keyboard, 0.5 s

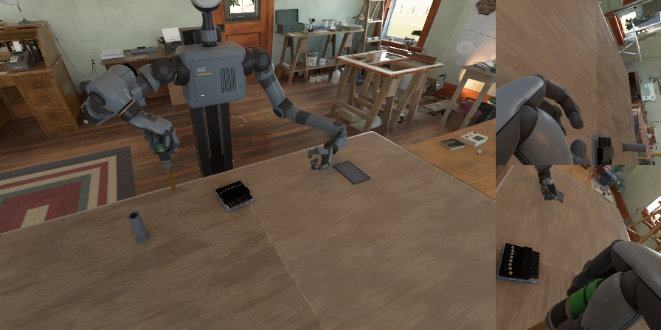R -260 410 627, 1 100 -2, 100 -1 0, 26, tips 17 16 124, 25 60 125, 6 59 125, -14 43 56. L 256 621 853, -96 -12 -23, -14 -50 85, 5, tips 18 -31 107, 25 -61 109, 6 -44 75, -13 -41 67. Base. Camera 722, -1 60 80, 100 2 0

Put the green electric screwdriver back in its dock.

R> a93 f6 s69 e5 x15 L> x1
